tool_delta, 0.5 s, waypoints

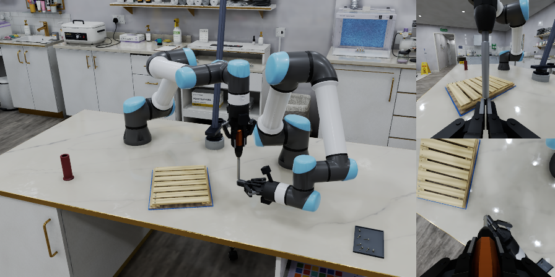R 104 631 1379, 1 100 -2, 95 -1 31, 31. L 123 807 1366, -82 6 57, 57 0 82, 2. Camera 905, -1 41 91, 100 2 0

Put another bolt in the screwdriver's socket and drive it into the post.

R500500508500500500491 L500500500499499501498
